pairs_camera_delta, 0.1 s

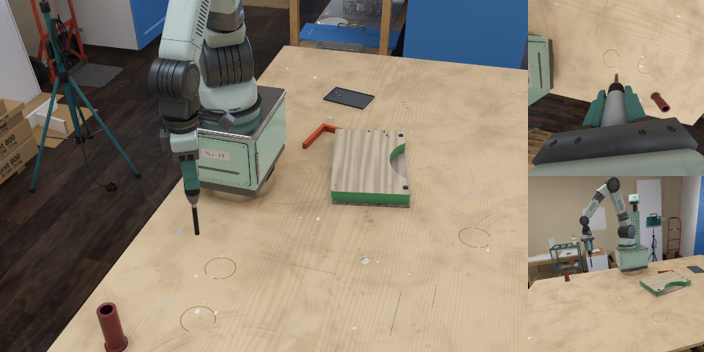R -147 3 1222, 7 81 59, 11 58 -81, 32. Camera 1749, -5 -81 -58

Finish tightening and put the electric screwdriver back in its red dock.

position x=-41 y=+23 z=-36 rotation rx=-0.1 ry=+4.1 rz=+3.7 grip=-32
